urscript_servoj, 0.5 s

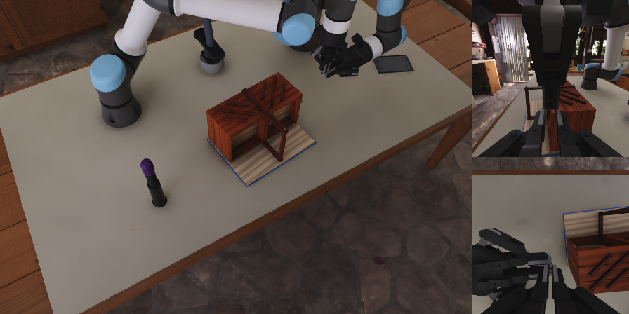R joints 48 30 63 94 89 48, 435 195 265, 0 0 -100, 0 -100 0, 5. L joints -27 2 125 53 27 14, 436 219 229, 0 -99 -13, -100 0 0, 14. Camera 1093 -509 1119, -48 27 -83, 49 87 0
servoj([0.8332, 0.5275, 1.1079, 1.6427, 1.5608, 0.8326]) # right
rq_move(242) # right
servoj([-0.4685, 0.0288, 2.1820, 0.9208, 0.4742, 0.2490]) # left
rq_move(213) # left

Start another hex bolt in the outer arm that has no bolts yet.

servoj([0.8176, 0.4927, 1.1599, 1.6598, 1.5608, 0.8170]) # right
rq_move(255) # right
servoj([-0.5227, 0.0230, 2.1772, 0.9082, 0.5212, 0.2506]) # left
